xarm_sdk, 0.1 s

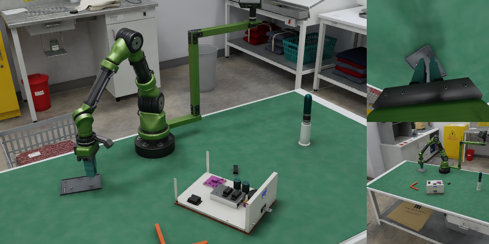R 138 -310 69, 0 -1 -100, 81 -59 1, 14. Camera 1417 -569 905, -79 40 -46, 47 88 -4
arm.set_servo_cartesian([138.4, -309.6, 68.5, 179.4, 0.4, 53.7])
arm.set_gripper_position(124)

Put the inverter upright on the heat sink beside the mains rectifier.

arm.set_servo_cartesian([150.6, -299.9, 109.5, 179.6, 0.4, 53.7])
arm.set_gripper_position(155)
